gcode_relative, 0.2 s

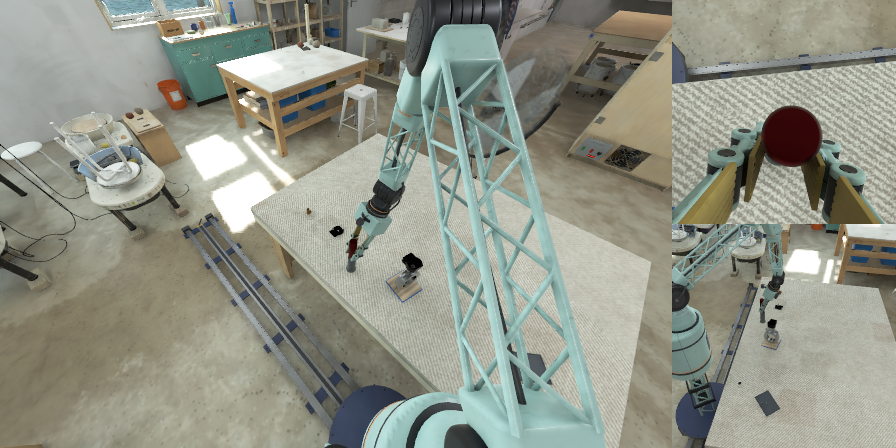R 626 272 141, -25 29 -92, 75 66 1, 34. Base. Head 12 50. Camera 56 226 1014, 63 13 -77, 21 -98 0

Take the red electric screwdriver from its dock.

G91 G1 X0.2 Y-0.4 Z12.8 A0.0 B0.0 C0.0 S19.9
